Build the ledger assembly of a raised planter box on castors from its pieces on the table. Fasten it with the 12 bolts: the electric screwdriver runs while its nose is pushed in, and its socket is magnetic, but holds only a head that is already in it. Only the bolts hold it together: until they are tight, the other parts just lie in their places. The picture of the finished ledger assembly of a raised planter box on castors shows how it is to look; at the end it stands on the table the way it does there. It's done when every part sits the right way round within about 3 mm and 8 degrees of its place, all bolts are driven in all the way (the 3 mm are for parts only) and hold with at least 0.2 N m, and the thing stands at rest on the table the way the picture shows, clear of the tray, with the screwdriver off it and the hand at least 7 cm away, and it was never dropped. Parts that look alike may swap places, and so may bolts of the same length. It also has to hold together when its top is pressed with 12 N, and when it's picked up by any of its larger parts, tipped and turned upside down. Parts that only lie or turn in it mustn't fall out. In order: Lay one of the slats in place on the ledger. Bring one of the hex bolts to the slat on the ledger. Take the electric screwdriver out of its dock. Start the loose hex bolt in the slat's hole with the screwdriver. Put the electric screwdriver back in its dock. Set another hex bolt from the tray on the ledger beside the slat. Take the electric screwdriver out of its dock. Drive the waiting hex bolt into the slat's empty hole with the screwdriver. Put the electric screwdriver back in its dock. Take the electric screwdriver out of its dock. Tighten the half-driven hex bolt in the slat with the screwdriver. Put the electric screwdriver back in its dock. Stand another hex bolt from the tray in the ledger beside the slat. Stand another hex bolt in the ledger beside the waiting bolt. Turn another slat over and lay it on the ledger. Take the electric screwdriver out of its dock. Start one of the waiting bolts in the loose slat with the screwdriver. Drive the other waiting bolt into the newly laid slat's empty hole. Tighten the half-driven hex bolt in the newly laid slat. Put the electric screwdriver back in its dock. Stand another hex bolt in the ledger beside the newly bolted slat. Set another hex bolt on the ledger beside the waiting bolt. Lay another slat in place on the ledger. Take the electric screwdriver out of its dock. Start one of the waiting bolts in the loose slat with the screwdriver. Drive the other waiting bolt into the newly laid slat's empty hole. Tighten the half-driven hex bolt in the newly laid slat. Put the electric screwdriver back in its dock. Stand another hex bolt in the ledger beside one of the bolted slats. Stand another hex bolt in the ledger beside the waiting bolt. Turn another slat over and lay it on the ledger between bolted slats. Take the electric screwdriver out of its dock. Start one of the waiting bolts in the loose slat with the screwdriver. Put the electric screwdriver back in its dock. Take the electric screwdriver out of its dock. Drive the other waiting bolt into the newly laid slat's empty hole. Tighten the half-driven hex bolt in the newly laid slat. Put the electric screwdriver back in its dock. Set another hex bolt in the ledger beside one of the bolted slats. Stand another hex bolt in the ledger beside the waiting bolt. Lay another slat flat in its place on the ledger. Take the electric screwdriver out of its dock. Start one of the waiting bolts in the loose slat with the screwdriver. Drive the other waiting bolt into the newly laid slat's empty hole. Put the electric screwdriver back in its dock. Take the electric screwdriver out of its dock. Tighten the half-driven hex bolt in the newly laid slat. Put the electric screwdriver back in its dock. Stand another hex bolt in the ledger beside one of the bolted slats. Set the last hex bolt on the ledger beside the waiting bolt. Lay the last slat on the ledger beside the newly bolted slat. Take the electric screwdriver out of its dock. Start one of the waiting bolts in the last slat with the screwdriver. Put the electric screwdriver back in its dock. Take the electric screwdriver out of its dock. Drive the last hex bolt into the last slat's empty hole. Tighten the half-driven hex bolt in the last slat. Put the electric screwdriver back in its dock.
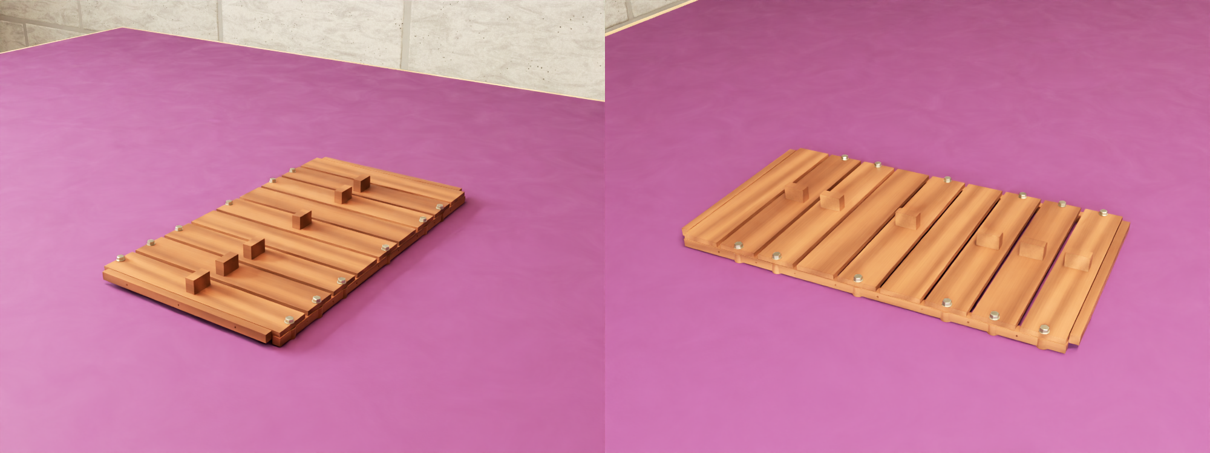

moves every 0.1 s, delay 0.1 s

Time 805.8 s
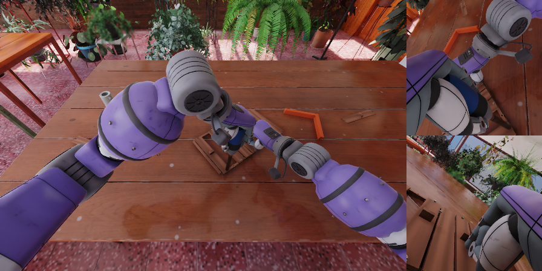C550 R541608347473584547458446573000t521544581i518547624m506544575r490540566e606577245 L522577315496600500413497450027t516473624i521431625m505432624r488435621e441569290 E500550

hold
L499499500
L499500500
L500501500
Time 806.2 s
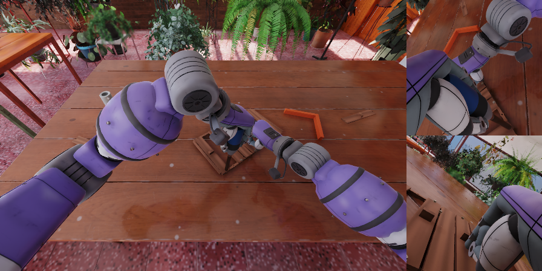C550 R541608347473584547458446573000t521544581i518547624m506544575r490540566e606577245 L521578315496600500413497450027t516473624i521431625m505432624r488435621e441569290 E500550

L500501500
L500501500
L501501500
L501502500
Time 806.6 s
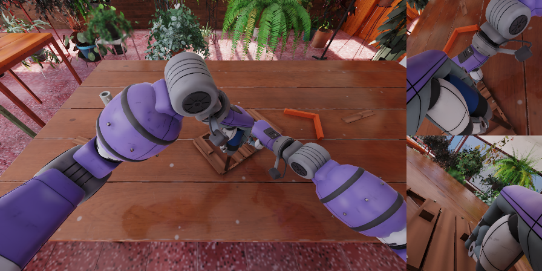C550 R541608347473584547458446573000t521544581i518547624m506544575r490540566e606577245 L521578315496600500413497450027t516473624i521431625m505432624r488435621e440569290 E500550

L500499500
hold
hold
hold
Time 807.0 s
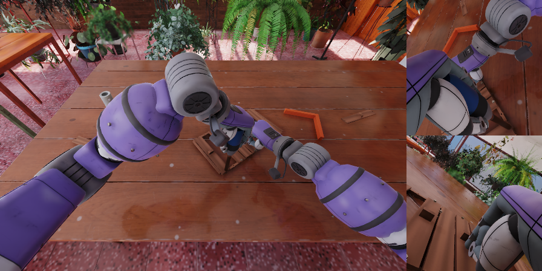C550 R541608347473584547458446573000t521544581i518547624m506544575r490540566e606577245 L521578316496600500413497450027t516473624i521431625m505432624r488435621e440569290 E500550

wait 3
L500500500
L500502500
L500504500
L500506499
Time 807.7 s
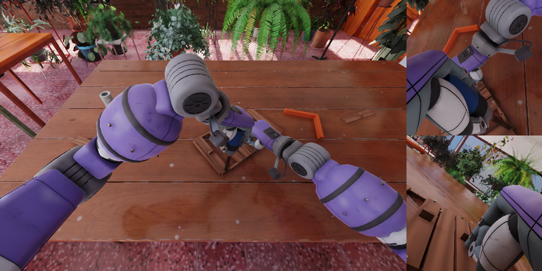C550 R541608347473584547458446573000t521544581i518547624m506544575r490540566e606577245 L521579316496600500413497450027t516473624i521431625m505432624r488435621e440569290 E500550

Lt504471489i498518495
hold
hold
L500504500
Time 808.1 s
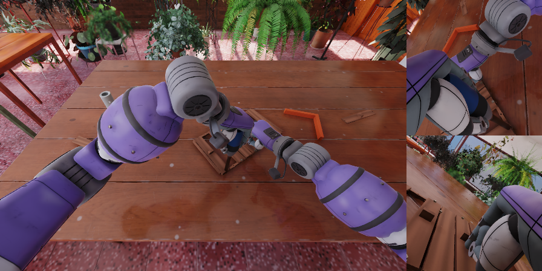C550 R541608347473584547458446573000t521544581i518547624m506544575r490540566e606577245 L521579316496600500413497450027t516473624i520430625m505432624r488435621e440570290 E500550

hold
L499504500
L499504500t502471489
hold
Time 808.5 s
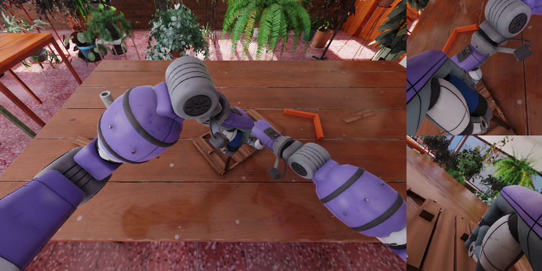C550 R541608347473584547458446573000t521544581i518547624m506544575r490540566e606577245 L521579316496600500413497450027t517473624i520430625m505432624r488435621e440570290 E500550

hold
hold
hold
Le501505497
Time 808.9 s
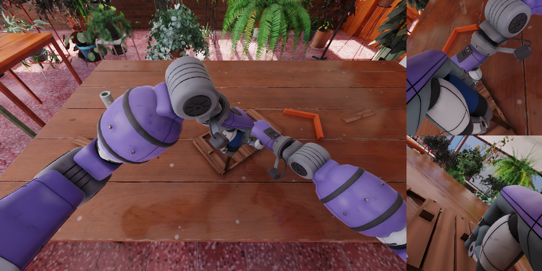C550 R541608347473584547458446573000t521544581i518547624m506544575r490540566e606577245 L521579316497600500413497450027t516473624i520431625m505432624r488435621e440570289 E500550

hold
L500502500
L500500500
L495500503498500497500
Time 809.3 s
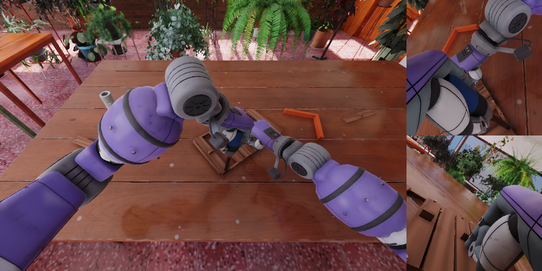C550 R541608347473584547458446573000t521544581i518547624m506544575r490540566e606577245 L521579316496600500413497450027t516473624i520430625m505432624r488435621e441570289 E500550

L489501506495500492500
L483503509492500487500t501471489
L480505511491500485500
L480506511491500484500
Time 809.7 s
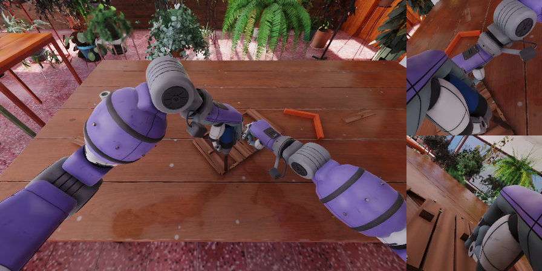C550 R541608347473584547458446573000t521544581i518547624m506544575r490540566e606577245 L517579318510599492414505450027t516473624i520430625m505432624r488435621e436573286 E500550

L480507512490500484500
L481508511491500485500
L483508510493500487500
L489504507495500491500i500518495
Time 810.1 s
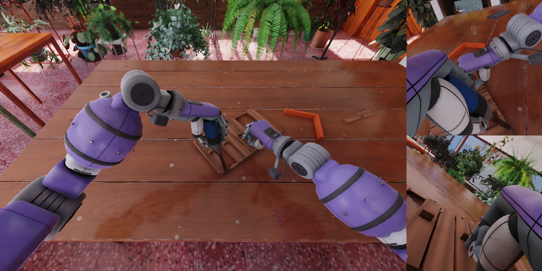C550 R541608347473584547458446573000t521544581i518547624m506544575r490540566e606577245 L510581322530593480416516449027t515473624i520430625m505432624r488435621e427577278 E500550

L496498503
L503491498502500503500
L509486494506500509500t503471490
L516482492508500513500
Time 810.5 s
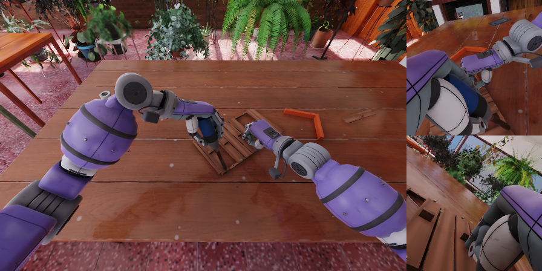C550 R541608347473584547458446573000t521544581i518547624m506544575r490540566e606577245 L508581323535591477417520448027t514473624i521431625m505432624r488435621e426578276 E500550

L520479493509500515500
L522483492509500516500t504471489
L521489490509500516500
L519494490509500515500
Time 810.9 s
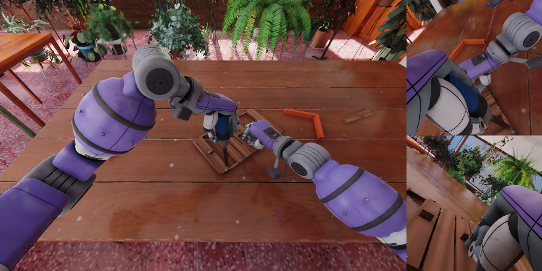C550 R541608347473584547458446573000t521544581i518547624m506544575r490540566e606577245 L516574320512599490414506450027t515473624i521431625m505432624r488435621e433571286 E500550

L517496490508500513500
L511498493505500508500
L505499497502500504500
Lm500508497
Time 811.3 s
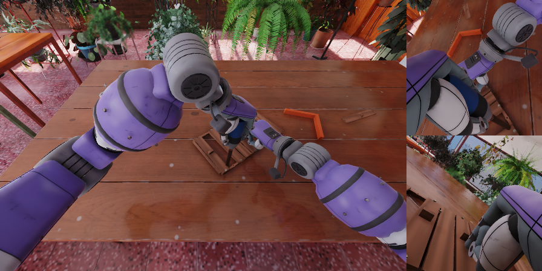C550 R541608347473584547458446573000t521544581i518547624m506544575r490540566e606577245 L522573317496600500413497450027t515473624i521431625m505432624r488435621e441565293 E500550

L499499500500500499500t504471489
hold
hold
hold
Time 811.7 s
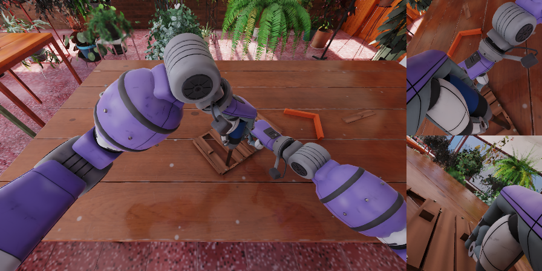C550 R541608347473584547458446573000t521544581i518547624m506544575r490540566e606577245 L522573317497600500413497450027t515473624i521431625m504432624r488435621e442565293 E500550

hold
L500497505
L499493512
L499494525
L498500538
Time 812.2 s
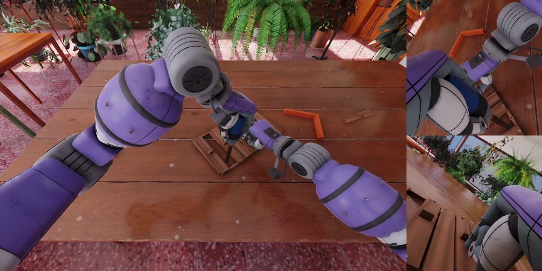C550 R541608347473584547458446573000t521544581i518547624m506544575r490540566e606577245 L521571320497600500413497450027t516473624i521431625m504432624r488435621e442564294 E500550

L498503547
L498503549
L499503548
L499503546500501500500
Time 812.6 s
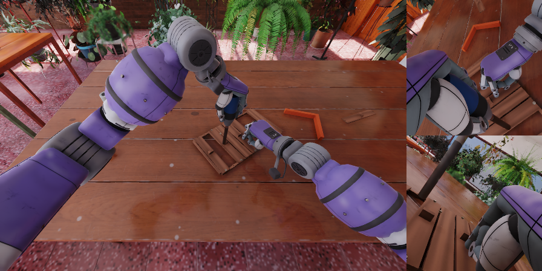C550 R541608347473584547458446573000t521544581i518547624m506544575r490540566e606577245 L520573340496600499413496450027t516473624i521431625m504432624r488435621e444560296 E500550

L499502537
L499501527501500499500
L500499516
hold
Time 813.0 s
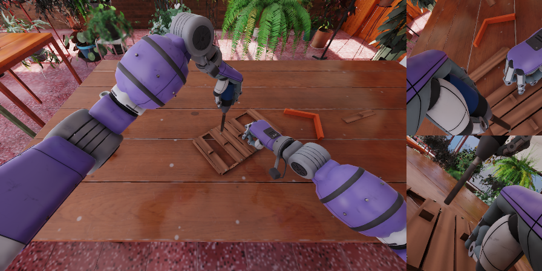C550 R541608346473584547458446573000t521544581i518547624m506544575r490540566e606577244 L520574355497600499413496451027t516473624i521431625m504432624r488435621e449554300 E500550

hold
hold
hold
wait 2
L499501499
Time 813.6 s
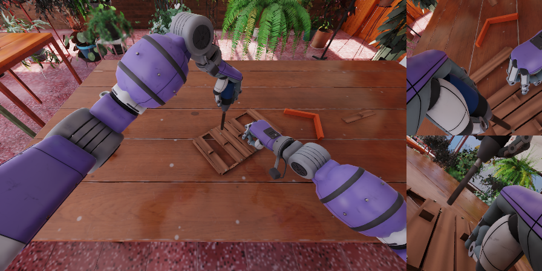C550 R541608347473584547458446573000t521544581i518547624m506544575r490540566e606577245 L520574355497600499413497451027t516473624i521431625m504432624r488435621e450554300 E500550

L498503499
L498505499
L499505499
L499504499
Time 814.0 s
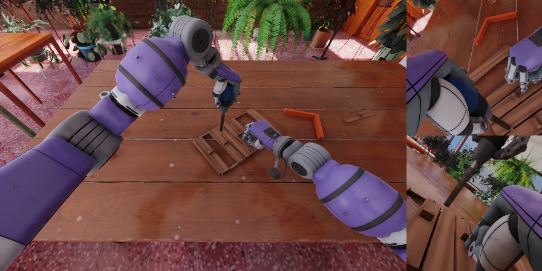C550 R541608347473584547458446573000t521544581i518547624m506544575r490540566e606577245 L519576355497600500413497451027t516473624i521431625m504432624r488435621e449555299 E500550

L499503499
L499504500
L500505500
L500505500
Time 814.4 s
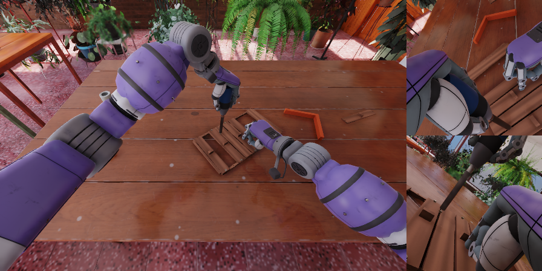C550 R541608347473584547458446573000t521544581i518547624m506544575r490540566e606577245 L519578355497600500413497451027t516473624i521431625m504432624r488435621e448556299 E500550

L500504500
L500499500
hold
hold
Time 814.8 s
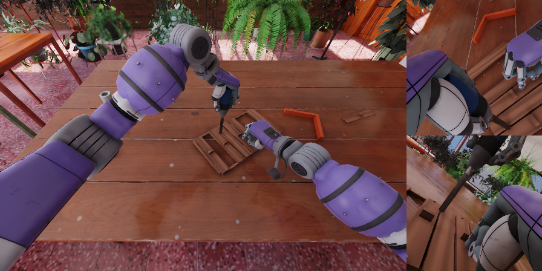C550 R541608347473584547458446573000t521544581i518547624m506544575r490540566e606577245 L519579355497600500413497451027t516473624i521431625m504432624r488435621e448557299 E500550

hold
hold
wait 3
L500501499
L500503499
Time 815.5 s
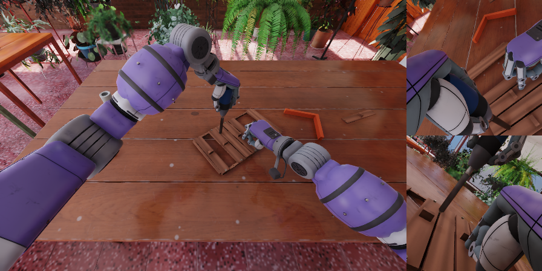C550 R541608347473584547458446573000t521544581i518547624m506544575r490540566e606577245 L519579355497600499413497451027t516473624i521431625m504432624r488435621e448557298 E500550

L500505499
L500506500
L500506500
L500505500
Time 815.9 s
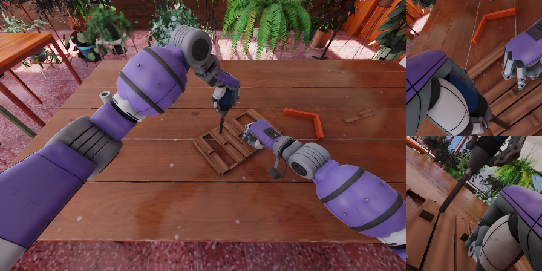C550 R541608347473584547458446573000t521544581i518547624m506544575r490540566e606577245 L519579355497600500413497451027t516473624i521431625m504432624r488435621e448557298 E500550

L499504500
L499504499
hold
L500504499t502471489
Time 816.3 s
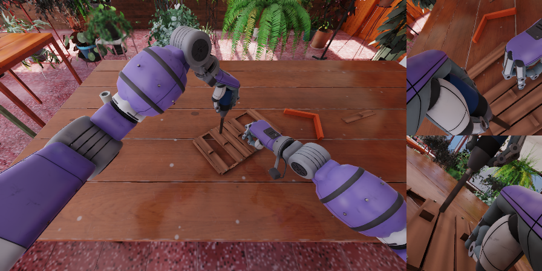C550 R541608347473584547458446573000t521544581i518547624m506544575r490540566e606577245 L519580355497600500413498451027t516473624i521431625m504432624r488435621e448557298 E500550

L500501500
L499498500
L499497501
L500496501
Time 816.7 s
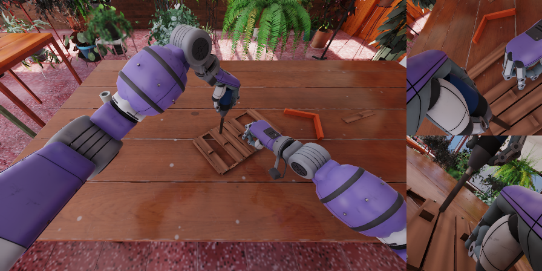C550 R541608347473584547458446573000t521544581i518547624m506544575r490540566e606577245 L519579355497600500413497451027t516473624i521431625m504432624r488435621e448557298 E500550

L501492501
L501488501
L501488501
L501489501
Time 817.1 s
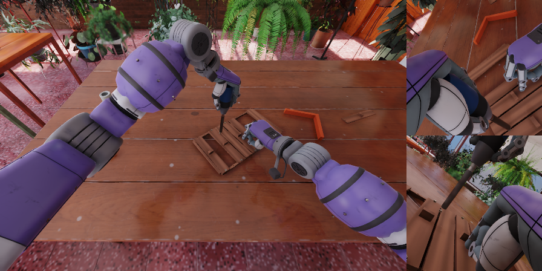C550 R541608347473584547458446573000t521544581i518547624m506544575r490540566e606577245 L519576355497600499413497451027t516473624i521431625m504432624r488435621e449555299 E500550

hold
hold
L500499500
hold
hold
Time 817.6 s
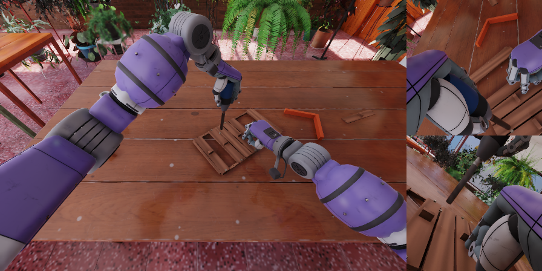C550 R541608347473584547458446573000t521544581i518547624m506544575r490540566e606577245 L520574355497600499413497451027t516473624i521431625m504432624r488435621e449554300 E500550

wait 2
L500501500
L499503499
L499505499
L499505499t502471489
L499505500
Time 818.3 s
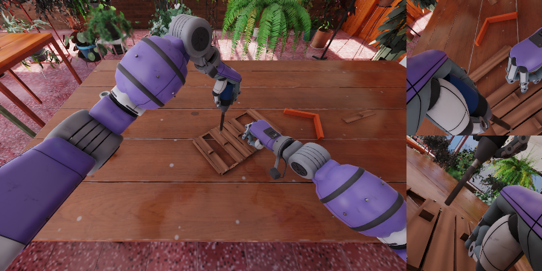C550 R541608347473584547458446573000t521544581i518547624m506544575r490540566e606577245 L519575355497600500413497451027t516473624i521431625m504432624r488435621e449555299 E500550

L499505500
L499504500
L499504500
L499505500
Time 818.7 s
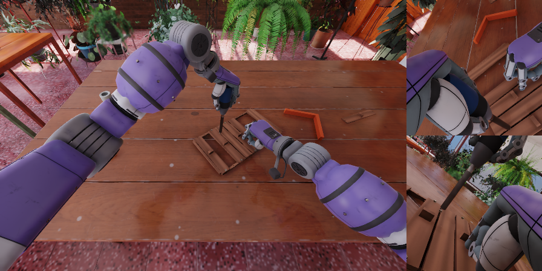C550 R541608347473584547458446573000t521544581i518547624m506544575r490540566e606577245 L519578355497600499413497451027t516473624i521431625m504432624r488435621e449556299 E500550

L500505500
L500503500
L500499500
hold
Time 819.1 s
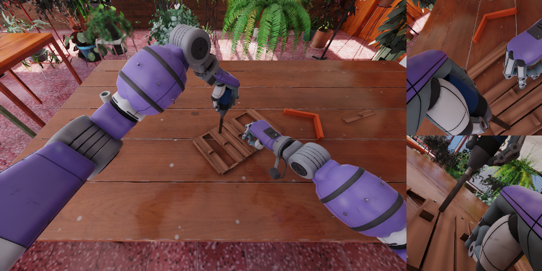C550 R541608347473584547458446573000t521544581i518547624m506544575r490540566e606577245 L519579355497600500413497451027t515473624i521431625m504432624r488435621e448557298 E500550

hold
hold
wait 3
L500500499
L500502499
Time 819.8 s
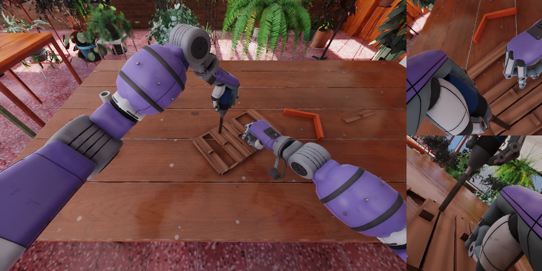C550 R541608347473584547458446573000t521544581i518547624m506544575r490540566e606577245 L519579355497600499413497451027t515473624i521431625m504432624r488435621e448557298 E500550

L500504499
L500506499
L500506500
L500505501
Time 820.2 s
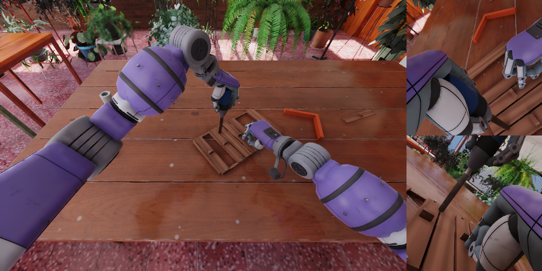C550 R541608347473584547458446573000t521544581i518547624m506544575r490540566e606577245 L519580355497600500413497451027t515473624i521431625m504432624r488435621e448557298 E500550

hold
L499504500
L499504499
L500504499
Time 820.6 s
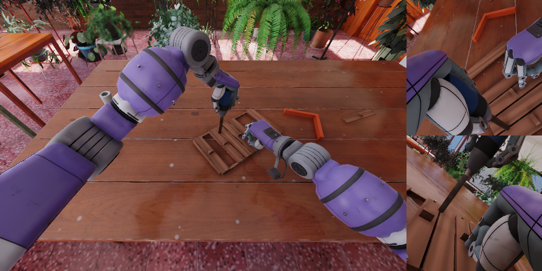C550 R541608347473584547458446573000t521544581i518547624m506544575r490540566e606577245 L519580355497600500413497451027t515473624i521431625m504432624r488435621e448558298 E500550

L501502499
L501499500
L500497500
L500496500
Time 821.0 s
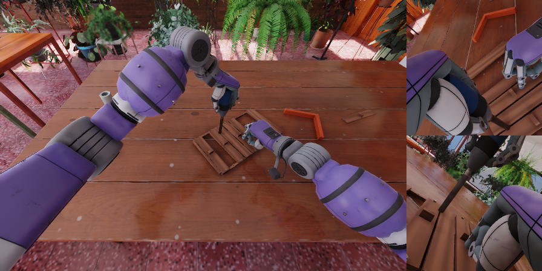C550 R541608347473584547458446573000t521544581i518547624m506544575r490540566e606577245 L519580355497600500413497451027t515473624i521431625m504432624r488435621e448557298 E500550

L500493500
L501489501
L501488501
L501488502
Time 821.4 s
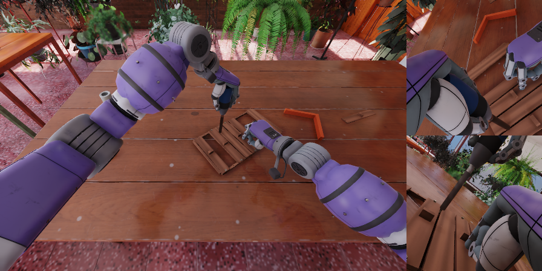C550 R541608347473584547458446573000t521544581i518547624m506544575r490540566e606577245 L519578355497600500413497451027t515473624i521431625m504432624r488435621e449556299 E500550

L501490502
hold
hold
hold
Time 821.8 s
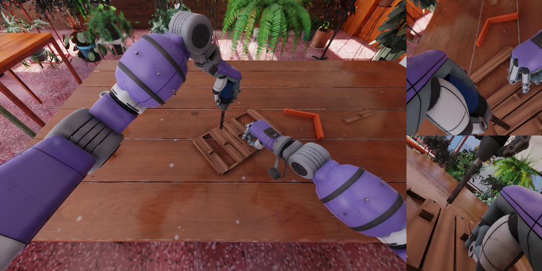C550 R541608347473584547458446573000t521544581i518547624m506544575r490540566e606577245 L519574356497600499413497451027t515473624i521431625m504432624r488435621e450554300 E500550

hold
Li499518494
hold
L499498500
L495495498
L489492496
L477495494
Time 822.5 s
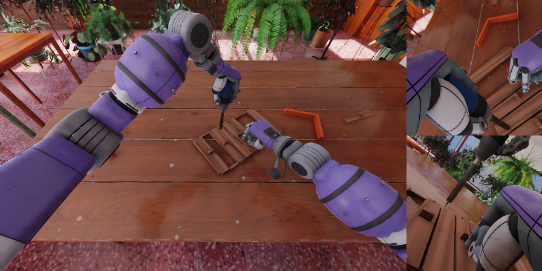C550 R541608346473584547458446573000t521544581i518547624m506544575r490540566e606577245 L519573355497600500413497451027t515473624i521431625m504432624r488435621e449554300 E500550

L467499492
L464502492
L467501493
L474500494
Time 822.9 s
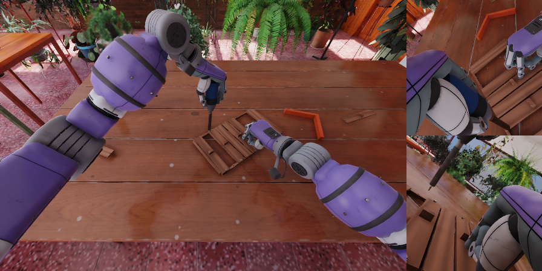C550 R541608346473584547458446573000t521544581i518547624m506544575r490540566e606577245 L507573352497600500413497451027t515473624i521431625m504432624r488435621e439557297 E500550

L483499495
L491500497
hold
L500499500
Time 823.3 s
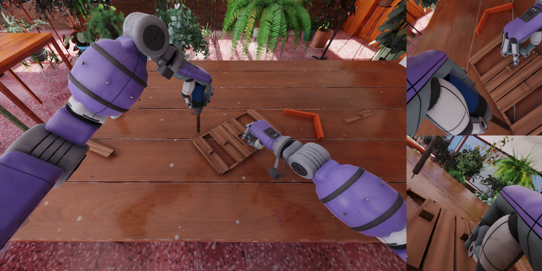C550 R541608347473584547458446573000t521544581i518547624m506544575r490540566e606577245 L498573350497600500413497451027t515473624i521431625m504432624r488435621e432558294 E500550

hold
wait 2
L500500499
L499501498
L498502497
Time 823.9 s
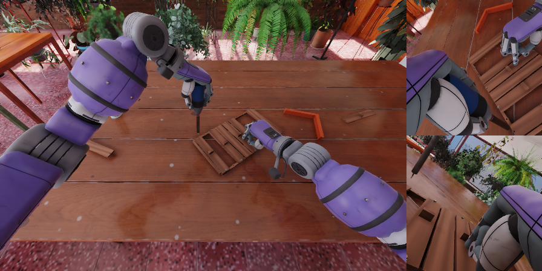C550 R541608347473584547458446573000t521544581i518547624m506544575r490540566e606577245 L498573350497600499413497451027t515473624i521431625m504432624r488435621e432558294 E500550

L498503497
L499504497
L499504498
L499504499
